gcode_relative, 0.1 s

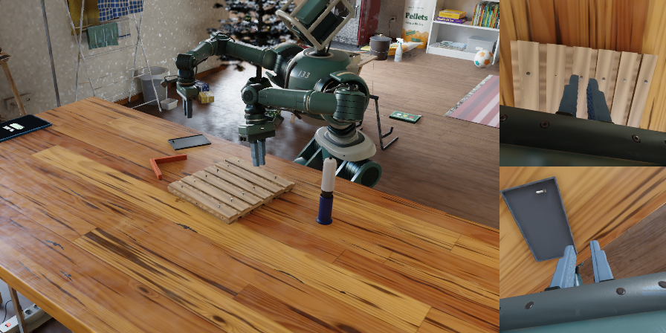R 463 -244 853, -1 -1 -100, 7 -100 1, 22. L 389 300 883, 1 27 -96, 95 30 9, 14. Base. Camera 965 1601 1592, -34 -82 -45, -93 38 2

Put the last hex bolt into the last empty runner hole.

T1 G91 G1 X15.6 Y11.7 Z-7.9
T2 G91 G1 X-1.1 Y1.2 Z2.6 A-0.7 B-0.1 C0.0 S13.6
